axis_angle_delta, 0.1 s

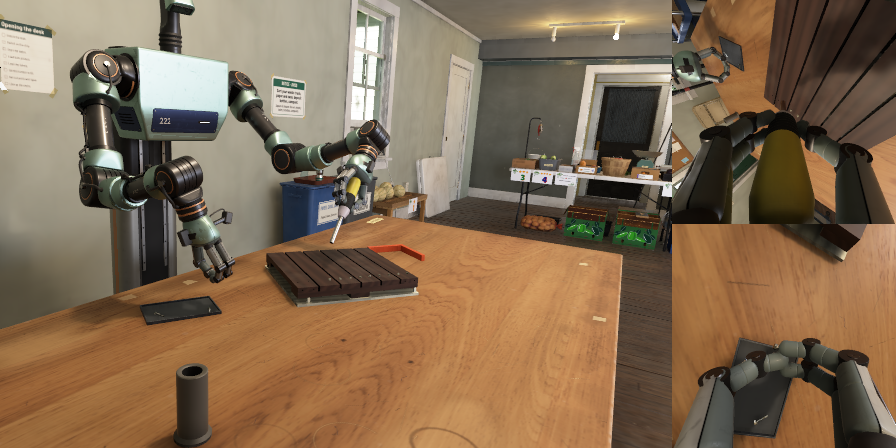R 582 -260 822, 19 27 -95, 98 -8 17, 0, tips 0 -4 129, 12 3 130, -12 2 130. L 648 106 959, 11 -66 -74, 24 74 -63, 23, tips 0 21 145, 12 -17 146, -12 -21 146. Base. Camera 1344 -899 1168, -57 79 -21, 80 59 5

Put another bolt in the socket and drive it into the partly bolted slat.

right position: 1.0 3.4 0.6; rotation: 0.66 0.18 -0.73 21.8; thumb: 0.0 0.6 -0.4; index: 0.0 -0.5 -0.3; middle: 0.0 -0.3 -0.2
left position: -1.0 -4.7 -1.5; rotation: -0.91 0.19 -0.36 8.0; gripper: 0.8; thumb: 0.0 -2.1 -0.9; index: 0.0 1.6 -0.6; middle: 0.0 1.7 -0.6
base: 0.0 0.0 0.0
